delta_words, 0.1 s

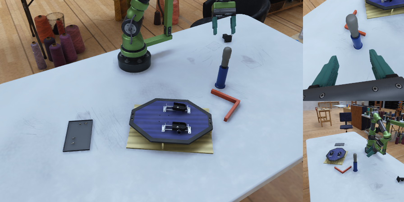R 317 557 1047, 3 73 -68, -100 4 0, 68. Camera 768, -1 68 73, 100 1 0

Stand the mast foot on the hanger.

R right 14 down 12 away 47 tipaway 7 cw 12 tipright 2 open 4
